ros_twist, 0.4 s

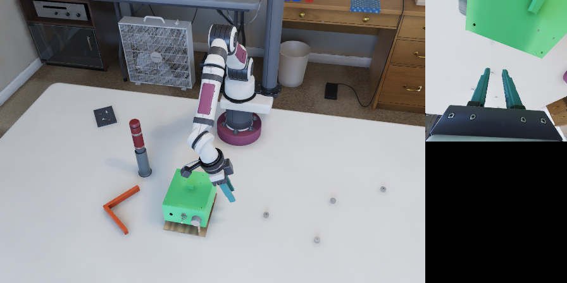R 403 53 872, -13 29 -95, -96 -29 5, 28. Camera 1150 214 1787, -71 -20 -68, -24 97 -3

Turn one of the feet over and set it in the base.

twist: {linear: {x: -0.032, y: 0.177, z: -0.108}, angular: {x: 0.45, y: 0.13, z: 0.39}}
gripper: {position: 0.028}
